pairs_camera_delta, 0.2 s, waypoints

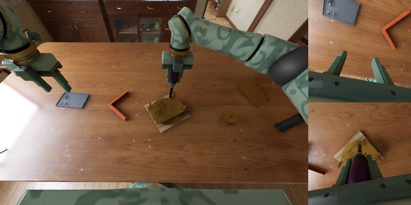R 85 -102 521, 0 58 81, 100 1 -1, 33. L -334 -50 413, 0 57 82, 100 1 -1, 60. Base. Head 0 55. Camera 533, 0 -57 -82

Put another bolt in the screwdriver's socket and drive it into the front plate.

R: position x=+0 y=+2 z=+3 rotation rx=+0.0 ry=+0.0 rz=+0.1 grip=-33 | L: position x=+0 y=+0 z=+0 rotation rx=+0.1 ry=+0.0 rz=-0.4 | base forward=+0 left=+0 turn_left=+0.0
